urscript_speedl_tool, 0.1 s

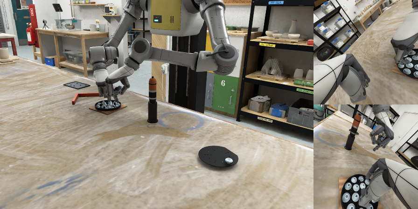R -227 409 1161, 12 99 0, 24 -3 -97, 17, tips 16 27 122, 18 74 124, 7 47 80, -11 44 71. L -165 353 1006, 0 100 0, 92 0 38, 0, tips 22 -48 87, 19 -51 134, 7 -48 80, -11 -43 71. Base. Camera 457, 0 35 94, 100 -1 0

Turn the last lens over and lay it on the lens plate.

speedl(in_tool([0.004, -0.009, -0.017, 0.00, 0.00, 0.00]), a=5) # right
rq_move(213) # right
set_thumb([0.000, 0.000, 0.000]) # right
set_index([0.000, 0.000, 0.000]) # right
set_middle([0.000, 0.000, 0.000]) # right
set_ring([0.000, 0.000, 0.000]) # right
speedl(in_tool([0.000, 0.000, 0.000, 0.00, 0.00, 0.00]), a=5) # left
rq_move(255) # left
set_thumb([0.000, 0.000, 0.000]) # left
set_index([0.000, 0.000, 0.000]) # left
set_middle([0.000, 0.000, 0.000]) # left
set_ring([0.000, 0.000, 0.000]) # left
set_base([0.000, 0.000, 0.00])
